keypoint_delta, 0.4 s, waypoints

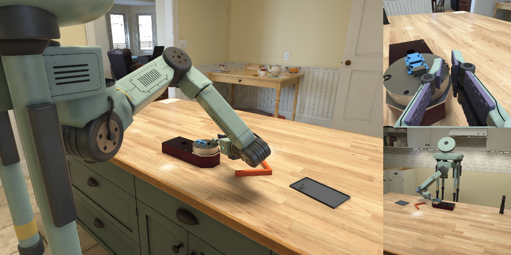R 99 371 945, -36 19 91, 93 0 37, 12. Base. Camera 1222, 0 32 95, 100 1 0

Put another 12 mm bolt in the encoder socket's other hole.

R501502501 B500500500
